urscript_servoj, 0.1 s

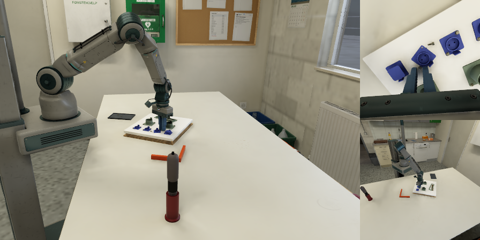R joints 45 53 37 111 -55 36 -158, 513 -129 47, -1 0 -100, -11 99 0, 11. Torso joints 546. Base. Camera -253 -1186 569, 60 72 -34, 77 -64 2
servoj([0.7803, 0.9245, 0.6491, 1.9350, -0.9569, 0.6349, -2.7528])
rq_move(230)
set_torso([0.546])
set_base([0.000, 0.000, 0.0000])

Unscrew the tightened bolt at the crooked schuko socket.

servoj([0.7276, 0.8901, 0.5685, 1.9348, -0.8570, 0.5854, -2.4221])
rq_move(209)
